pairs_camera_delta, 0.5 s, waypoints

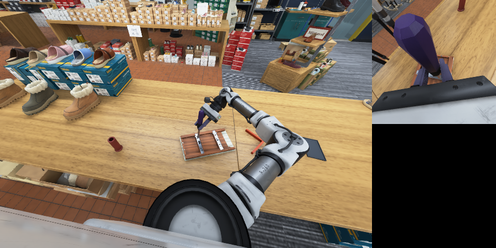R 72 10 696, -65 74 19, -56 -63 54, 27. Base. Head 9 50. Camera 696, 0 -64 -77

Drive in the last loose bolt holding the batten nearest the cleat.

position x=-1 y=-1 z=-2 rotation rx=+0.0 ry=+0.1 rz=+0.0 grip=-27 | base forward=+0 left=+0 turn_left=+0.0
